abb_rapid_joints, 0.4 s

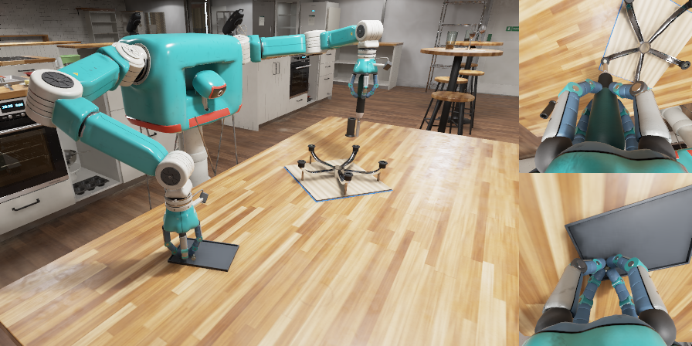R joints 51 76 -76 94 -97 61 -110, 419 -454 16, 0 -1 -100, 77 -64 0, 7, tips 0 -9 123, 12 0 123, 0 11 123, -9 0 123. L joints 82 57 -62 72 -89 98 -32, 564 328 279, 3 -1 -100, 44 -90 2, 25, tips 0 16 122, 16 0 122, 0 -22 122, -22 0 122. Torso joints 442. Base. Camera 930 -890 512, -51 76 -41, 83 56 0
T_ROB_R: MoveAbsJ [50.9,76.0,-76.0,93.9,-97.0,61.3,-110.2], vmax, fine, tool0;
T_ROB_R: g_MoveTo 6.8;
T_ROB_R: Set_thumb [0.0,-9.1,122.8];
T_ROB_R: Set_index [11.7,0.0,123.1];
T_ROB_R: Set_middle [0.0,11.1,123.1];
T_ROB_R: Set_ring [-8.6,0.0,123.4];
T_ROB_L: MoveAbsJ [82.1,57.3,-61.8,72.4,-89.4,98.0,-31.7], vmax, fine, tool0;
T_ROB_L: g_MoveTo 24.6;
T_ROB_L: Set_thumb [0.0,16.0,122.4];
T_ROB_L: Set_index [15.7,0.0,121.9];
T_ROB_L: Set_middle [0.0,-22.1,122.3];
T_ROB_L: Set_ring [-22.3,0.0,122.2];
Set_torso [442.5];
Set_base [0.0,0.0,0.0];

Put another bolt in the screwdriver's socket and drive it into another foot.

T_ROB_R: MoveAbsJ [50.8,75.9,-76.0,93.8,-97.0,61.2,-110.2], vmax, fine, tool0;
T_ROB_R: g_MoveTo 0.0;
T_ROB_R: Set_thumb [0.0,-4.7,121.5];
T_ROB_R: Set_index [4.9,0.0,120.3];
T_ROB_R: Set_middle [0.0,2.8,119.4];
T_ROB_R: Set_ring [-4.1,0.0,120.4];
T_ROB_L: MoveAbsJ [82.2,57.3,-61.8,72.3,-89.4,98.1,-31.7], vmax, fine, tool0;
T_ROB_L: g_MoveTo 9.4;
T_ROB_L: Set_thumb [-2.0,-0.1,113.4];
T_ROB_L: Set_index [-5.4,-7.0,108.8];
T_ROB_L: Set_middle [-8.0,9.9,101.2];
T_ROB_L: Set_ring [9.7,-6.0,101.3];
